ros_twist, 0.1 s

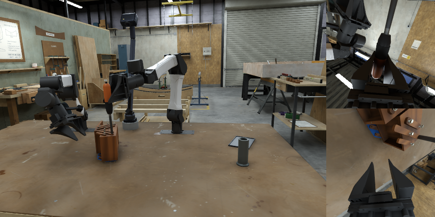R 496 -55 118, 9 52 -85, -6 86 51, 40. L 471 71 260, 86 -49 -13, 49 87 0, 29. Camera 1331 450 419, -96 -17 -21, -17 99 -3

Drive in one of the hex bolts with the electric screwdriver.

right_twist: {linear: {x: 0.000, y: 0.000, z: 0.000}, angular: {x: 0.00, y: 0.00, z: 0.00}}
right_gripper: {position: 0.040}
left_twist: {linear: {x: 0.000, y: 0.000, z: 0.000}, angular: {x: 0.00, y: 0.00, z: 0.00}}
left_gripper: {position: 0.019}
